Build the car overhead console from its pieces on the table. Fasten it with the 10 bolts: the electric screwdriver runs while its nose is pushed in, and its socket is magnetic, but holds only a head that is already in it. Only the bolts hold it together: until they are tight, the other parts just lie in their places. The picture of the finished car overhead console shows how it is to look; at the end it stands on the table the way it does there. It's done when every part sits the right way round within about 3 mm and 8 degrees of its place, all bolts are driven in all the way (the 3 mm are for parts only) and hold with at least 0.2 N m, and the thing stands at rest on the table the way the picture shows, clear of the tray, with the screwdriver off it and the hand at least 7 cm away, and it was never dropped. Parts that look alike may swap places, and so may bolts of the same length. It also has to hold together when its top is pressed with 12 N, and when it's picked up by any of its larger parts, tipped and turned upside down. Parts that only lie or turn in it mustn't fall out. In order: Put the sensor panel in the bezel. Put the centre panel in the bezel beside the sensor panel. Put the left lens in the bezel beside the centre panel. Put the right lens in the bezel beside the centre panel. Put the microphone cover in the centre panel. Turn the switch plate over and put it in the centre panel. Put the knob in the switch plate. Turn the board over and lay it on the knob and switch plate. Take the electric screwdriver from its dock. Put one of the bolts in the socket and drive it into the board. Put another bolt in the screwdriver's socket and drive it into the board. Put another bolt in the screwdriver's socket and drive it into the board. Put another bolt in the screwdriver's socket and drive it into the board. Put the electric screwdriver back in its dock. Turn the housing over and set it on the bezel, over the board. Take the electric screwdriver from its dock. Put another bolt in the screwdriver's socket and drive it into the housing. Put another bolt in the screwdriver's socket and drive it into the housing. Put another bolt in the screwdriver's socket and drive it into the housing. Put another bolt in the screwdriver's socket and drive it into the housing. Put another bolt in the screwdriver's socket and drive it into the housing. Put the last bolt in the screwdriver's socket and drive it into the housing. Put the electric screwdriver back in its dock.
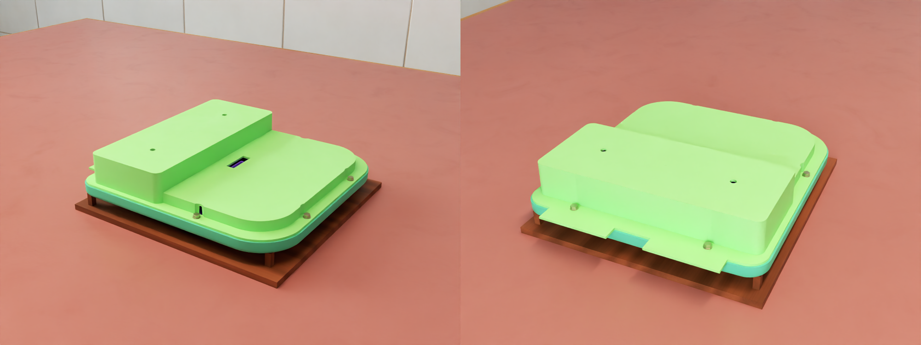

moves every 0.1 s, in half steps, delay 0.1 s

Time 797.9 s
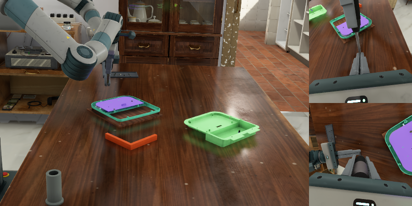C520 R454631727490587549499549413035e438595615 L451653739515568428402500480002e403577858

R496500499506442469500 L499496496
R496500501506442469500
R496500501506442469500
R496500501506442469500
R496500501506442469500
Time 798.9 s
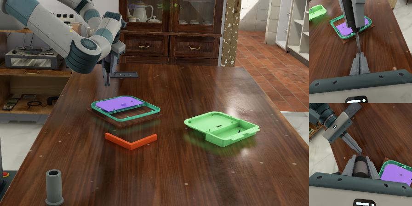C520 R453631727490587548580535452035e442588613 L451653739515568428402500480002e403577858

R497498497500508506500 L499494498
hold
hold
hold
hold
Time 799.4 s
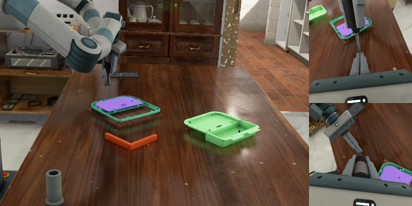C520 R453631727490587549582535454035e442587612 L451653739515568428402500480001e403577858

R498500499
hold
hold
hold
hold
hold
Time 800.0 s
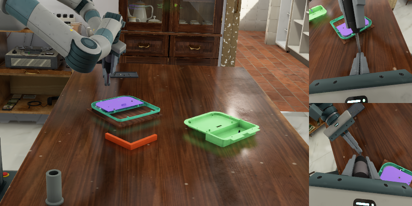C520 R453631727490587549582535454035e442587612 L451653739515568428402500480001e403577858

hold
L498498499500500500514
L498498499500500500507
hold
hold
R496496499 L500500500
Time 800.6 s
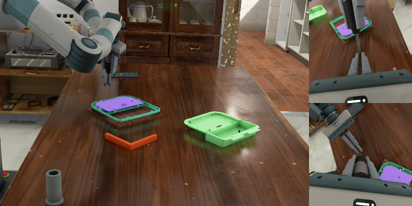C520 R453632727490587548582535454035e442587612 L451653739514568428402500481009e403577858

L498504501500500500497
L499506502
L497510503500500500505
L495512505
L493512506
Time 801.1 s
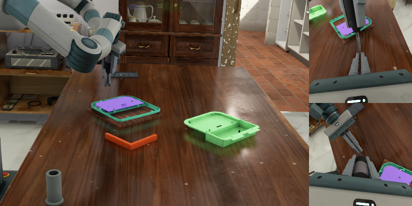C520 R453632727490587548582535454035e442588613 L451654739514567427402500481005e403577858

L495510505
L497506505
hold
hold
hold
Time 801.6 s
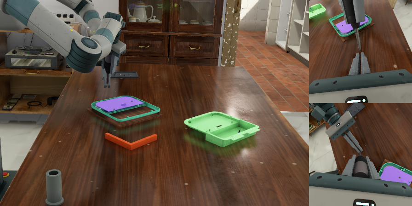C520 R453631727490587548582535454035e443587613 L451656741514567428402500481005e402578858

hold
hold
hold
hold
hold
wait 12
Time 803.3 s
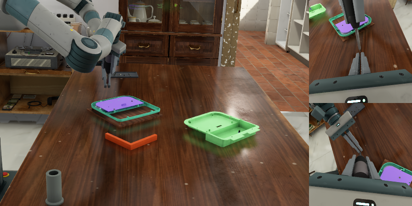C520 R453631727490587548582535454035e443587613 L451656741514567428402500481005e402578858

hold
R500484492 L496492509501496502500
R501470483 L497484526502492506503e490478515
R520462459491500498500 L504482553505476519500
R542466434482500497500 L512486573513456538500
R567478413472500495500 L523494595518436555500
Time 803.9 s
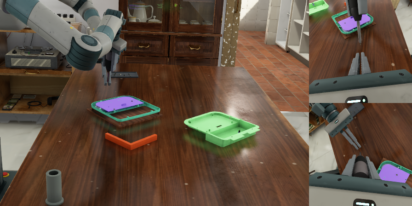C520 R455628723490588547582534453035e443585611 L451654746516569430404494473007e401575860

R582486400465500493500 L527500611523422566500
R587488395462500492500 L531502624524414570500e493460519
R584486391460500492500 L530502631525408568500
R584486391460502492500 L533500634526404563500
R586488391460500492500 L535498633529400558500
